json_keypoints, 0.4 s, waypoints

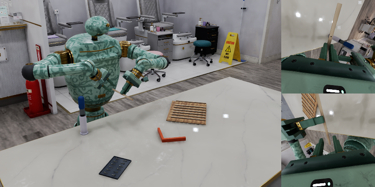R 435 -84 236, 0 71 -71, 0 -71 -71, 30. L 494 -41 209, 0 -69 -72, -2 -72 69, 8. Base. Camera 1757 -871 816, -74 56 -38, 61 80 0
{"right": {"points": [435.5, -169.2, 320.5, 435.0, -66.7, 253.2, 435.0, -102.2, 217.8]}, "left": {"points": [494.8, 42.3, 295.6, 494.2, -51.1, 218.9, 494.8, -30.8, 199.4]}, "base": [0.0, 0.0, 0.000]}

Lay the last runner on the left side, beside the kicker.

{"right": {"points": [442.3, -221.7, 358.1, 442.0, -130.9, 275.7, 441.9, -171.5, 246.3]}, "left": {"points": [525.6, 99.4, 296.0, 527.2, 44.5, 188.8, 533.1, 62.6, 181.6]}, "base": [-0.1, 0.0, 0.000]}
